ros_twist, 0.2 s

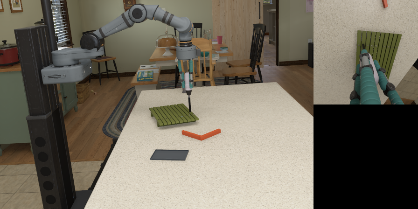R 697 -43 203, 0 0 -100, -45 -89 0, 33. Base. Camera 703 -1901 631, -9 96 -27, 99 7 -8

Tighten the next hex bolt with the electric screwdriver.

twist: {linear: {x: -0.004, y: 0.012, z: -0.009}, angular: {x: 0.00, y: 0.00, z: 0.00}}
gripper: {position: 0.000}
cmd_vel: {linear: {x: 0.000, y: 0.000}, angular: {z: 0.00}}
